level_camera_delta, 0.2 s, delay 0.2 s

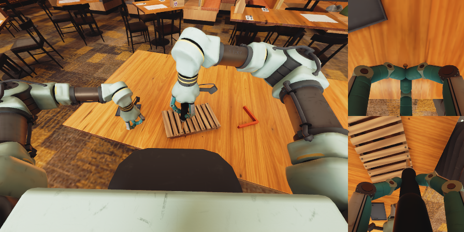R 40 374 297, -1 100 1, -52 0 -86, 22, tips 0 -15 146, 22 13 146, -13 8 146. L -216 561 346, 0 100 0, 97 1 23, 0, tips 0 7 133, 7 -4 133, -7 -4 133. Base. Camera 594, 0 81 58, 100 0 0

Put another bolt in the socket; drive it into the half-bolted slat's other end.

R500494500500500500485t502518491i473484483m522492487 L500495500t500496498i495504496m506503496 B500500500
